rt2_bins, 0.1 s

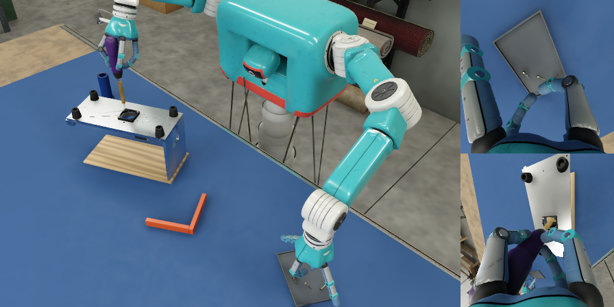R 544 -145 315, 40 11 -91, -81 51 -29, 23, tips 0 -22 121, 16 0 118, 0 15 118, -20 0 120. L 533 533 57, 0 -3 -100, -97 24 -1, 8, tips 0 11 111, 96 0 109, 0 -11 111, -96 0 109. Base. Camera 1054 800 910, -53 -53 -66, -71 70 1

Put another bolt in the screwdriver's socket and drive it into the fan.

0 128 128 128 128 128 128 237 128 129 127 128 128 128 128 128 128 128 128 128 129 130 125 129 127 129 238 128 128 128 128 128 128 128 128 128 128 128 128 128 128 128
